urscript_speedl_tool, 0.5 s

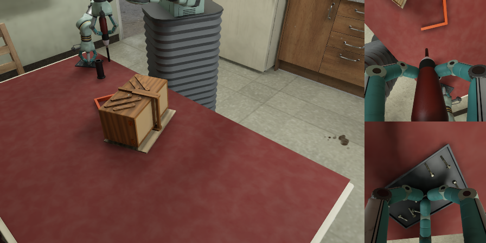R -584 830 1677, -10 99 3, -30 -6 95, 9, tips 0 -13 133, 11 6 133, -10 6 133. L -363 522 1354, 0 100 -3, -72 -1 -70, 27, tips 0 25 132, 17 -9 131, -17 -9 131. Base. Camera 835, 0 61 79, 100 1 0

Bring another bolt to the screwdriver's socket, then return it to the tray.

speedl(in_tool([-0.001, 0.003, -0.055, 0.00, 0.00, 0.00]), a=5) # right
rq_move(234) # right
set_thumb([0.000, -0.003, 0.000]) # right
set_index([0.002, 0.002, -0.002]) # right
set_middle([-0.004, 0.002, 0.000]) # right
speedl(in_tool([0.000, 0.000, 0.000, 0.00, 0.00, 0.00]), a=5) # left
rq_move(234) # left
set_thumb([0.000, 0.000, 0.000]) # left
set_index([0.000, 0.000, 0.000]) # left
set_middle([0.000, 0.000, 0.000]) # left
set_base([0.000, 0.000, 0.000])
